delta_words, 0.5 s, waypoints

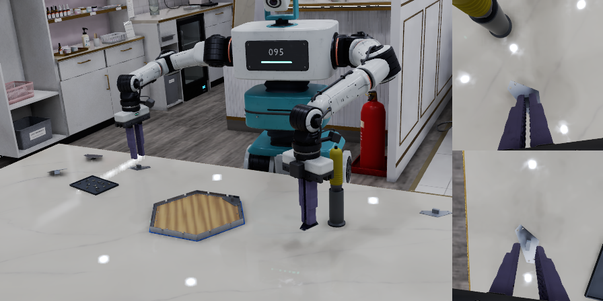R -366 666 1895, 1 100 0, -58 1 -81, 26. L 160 642 1260, 0 100 0, 61 0 -79, 7. Base. Camera 721, -2 34 94, 100 7 0

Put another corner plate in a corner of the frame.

R left 3 down 8 away 6 cw 4 L left 149 down 11 away 126 cw 4 close 7 B500500500
